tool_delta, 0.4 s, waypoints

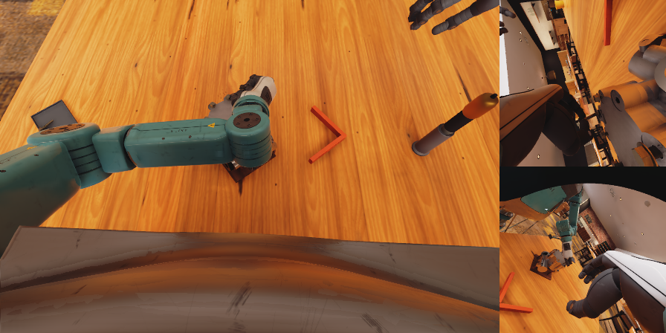R 319 285 400, -39 90 16, -91 -37 -18, 48, tips 15 16 124, 21 78 125, 4 79 125. L -21 426 379, -54 51 67, -75 6 -66, 0, tips 18 -37 106, 19 -53 108, 7 -44 65. Base. Head 3 66. Camera 594, 0 92 40, 100 0 0

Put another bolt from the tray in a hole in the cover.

R500500500500500500501t500500500i500500500m500500500 L503500502500503501500t501497499i500502498m500500500
